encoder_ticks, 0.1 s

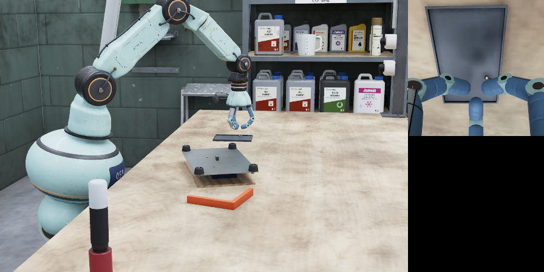R joints -37 32 91 -9 48 -18, 411 327 799, 0 -1 -100, 48 88 -1, 16, tips 0 -16 133, 14 8 133, -14 8 132. Torso joints 155. Base. Camera 684 -1849 1244, -18 96 -21, 98 18 -1
1625,2416,3086,1947,2596,1840,16,0,-16,133,14,8,133,-14,8,132,155,0,0,2048

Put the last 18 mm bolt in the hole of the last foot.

1613,2438,3053,1942,2605,1870,16,0,-16,133,14,8,133,-14,8,132,155,0,0,2048
